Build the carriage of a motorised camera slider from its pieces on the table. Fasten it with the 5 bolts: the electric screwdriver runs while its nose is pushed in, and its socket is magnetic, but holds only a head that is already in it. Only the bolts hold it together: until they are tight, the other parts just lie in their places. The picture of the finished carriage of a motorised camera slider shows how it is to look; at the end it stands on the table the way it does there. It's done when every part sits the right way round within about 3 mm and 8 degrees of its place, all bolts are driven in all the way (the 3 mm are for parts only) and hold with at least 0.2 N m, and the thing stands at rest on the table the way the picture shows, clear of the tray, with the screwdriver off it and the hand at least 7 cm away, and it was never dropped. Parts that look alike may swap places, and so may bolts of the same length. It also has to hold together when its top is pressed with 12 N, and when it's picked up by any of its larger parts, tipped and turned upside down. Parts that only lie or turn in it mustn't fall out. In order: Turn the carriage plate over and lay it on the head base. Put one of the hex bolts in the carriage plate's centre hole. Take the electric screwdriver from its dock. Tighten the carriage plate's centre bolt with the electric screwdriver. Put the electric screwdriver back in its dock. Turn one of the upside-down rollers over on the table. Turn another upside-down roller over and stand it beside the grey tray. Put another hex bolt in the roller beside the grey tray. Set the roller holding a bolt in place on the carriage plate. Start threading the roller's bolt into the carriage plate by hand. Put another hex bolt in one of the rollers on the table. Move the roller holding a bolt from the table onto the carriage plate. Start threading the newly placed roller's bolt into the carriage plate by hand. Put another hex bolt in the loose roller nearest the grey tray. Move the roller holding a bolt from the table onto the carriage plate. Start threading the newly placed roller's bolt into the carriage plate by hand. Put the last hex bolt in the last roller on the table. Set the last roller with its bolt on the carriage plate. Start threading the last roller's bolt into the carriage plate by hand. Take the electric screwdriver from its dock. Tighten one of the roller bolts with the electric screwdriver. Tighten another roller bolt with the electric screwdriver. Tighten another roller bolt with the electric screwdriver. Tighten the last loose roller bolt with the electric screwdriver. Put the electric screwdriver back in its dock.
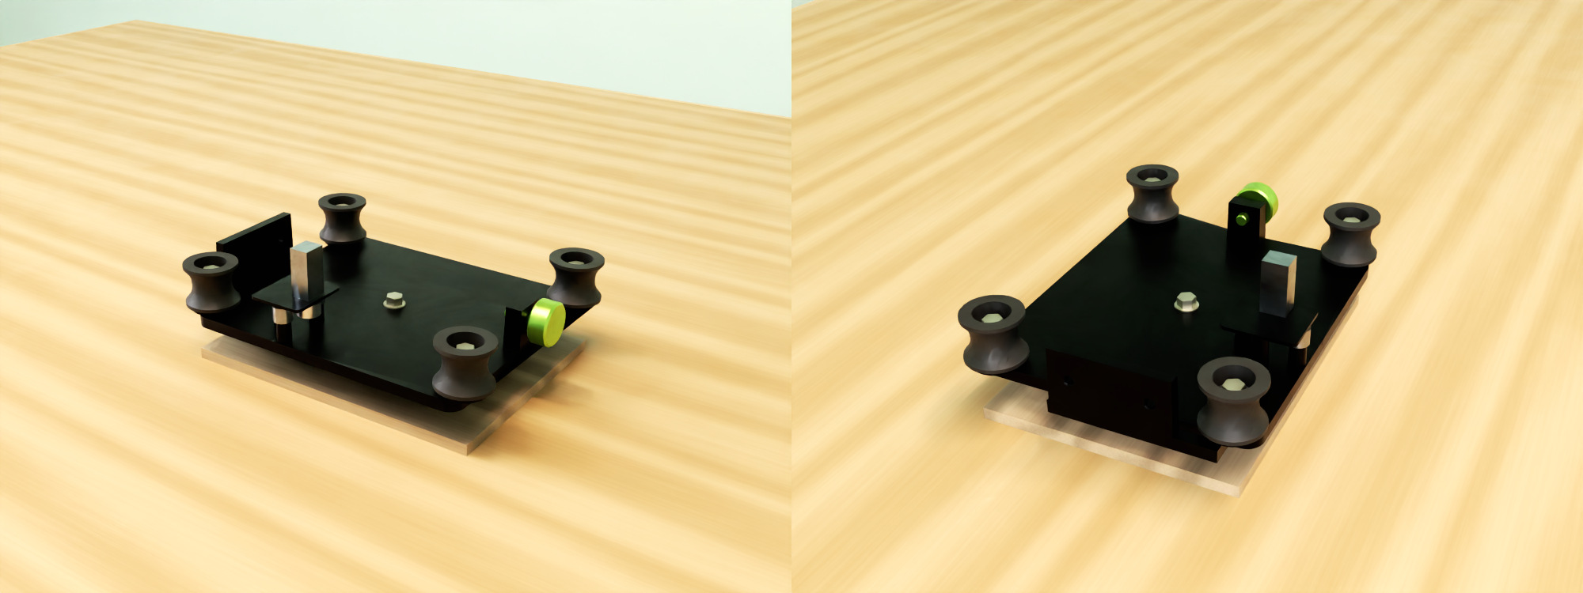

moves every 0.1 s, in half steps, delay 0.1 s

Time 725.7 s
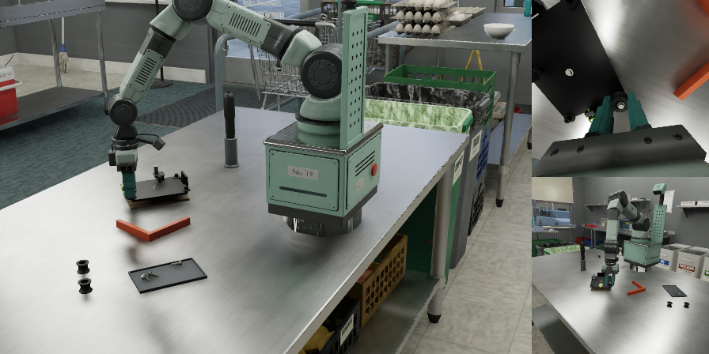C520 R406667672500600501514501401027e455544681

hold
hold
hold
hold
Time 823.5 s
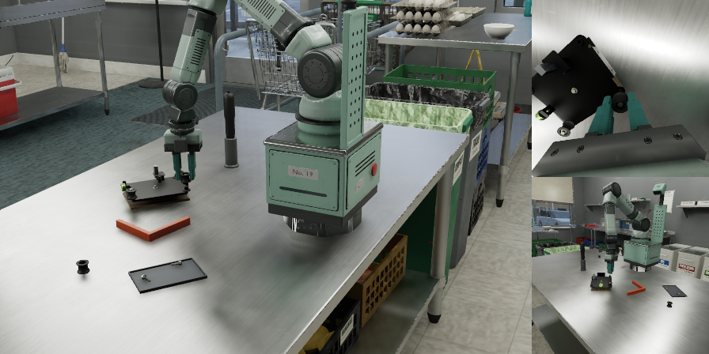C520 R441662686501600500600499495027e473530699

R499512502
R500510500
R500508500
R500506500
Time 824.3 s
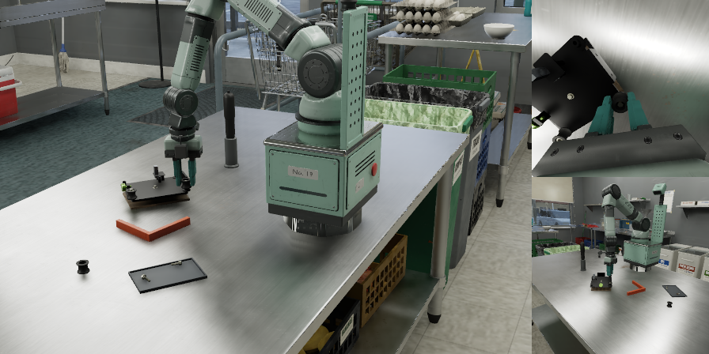C520 R441666686500600500600500495027e470532698

R500508500
R500508500
hold
hold
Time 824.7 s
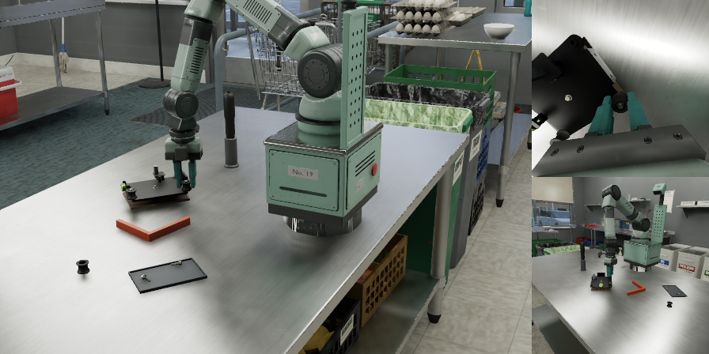C520 R441667687501600500600499495027e470533698

hold
hold
hold
hold
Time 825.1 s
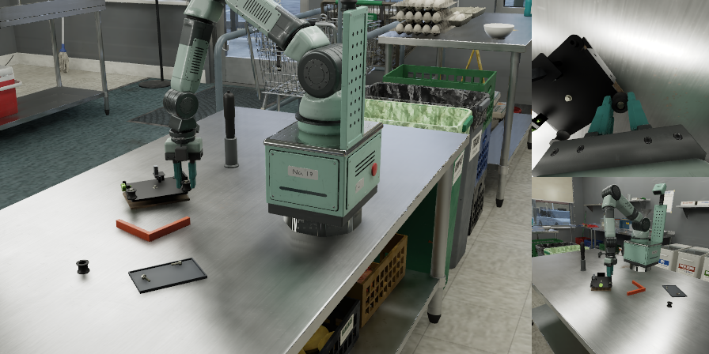C520 R441667687501600500600499495027e470533698

hold
hold
hold
hold
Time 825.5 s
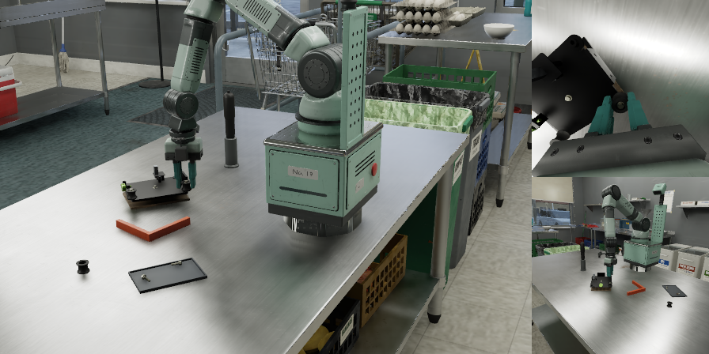C520 R441667687501600500600499495027e470533698

hold
hold
hold
hold
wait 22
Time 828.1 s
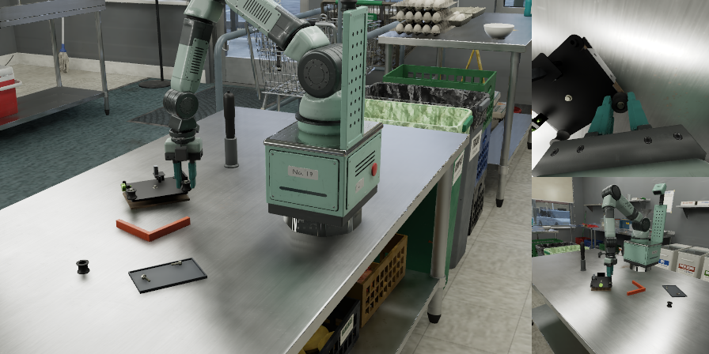C520 R441667687501600500600499495027e470533698

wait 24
R500502500500500500514
R500502500500500500509
hold
hold
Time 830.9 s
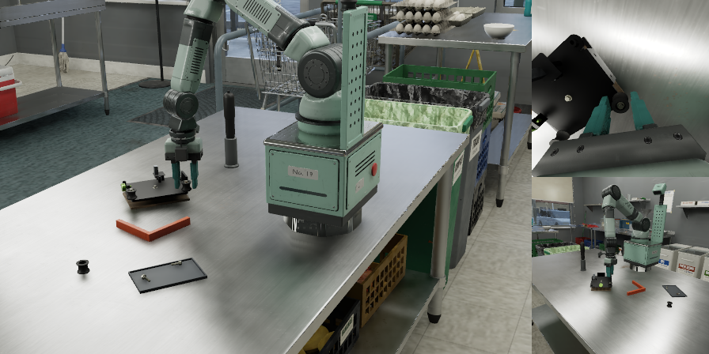C520 R441667687501600500600499495041e469533698

hold
hold
R500494500
R500480500
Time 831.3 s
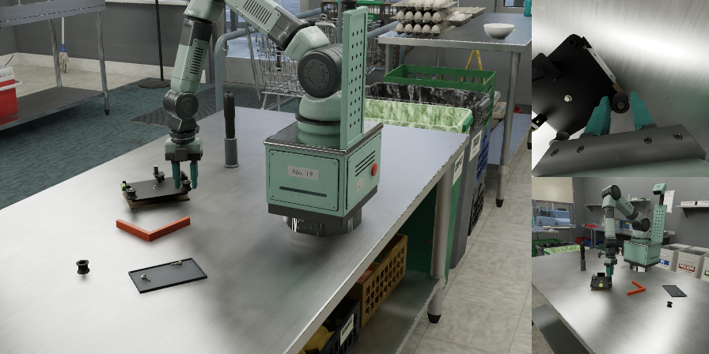C520 R441667687501600500600499495036e470533698

R498468499
R500468500
R501478498500484500495
R501490498500444500500
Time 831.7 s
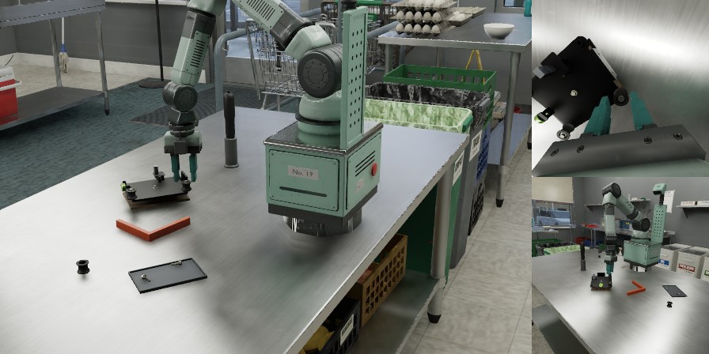C520 R441661686500600500600500499036e473529699

R501498498500408500500
R502502501500392500495
R500500500500390500500
R500500500500392500496
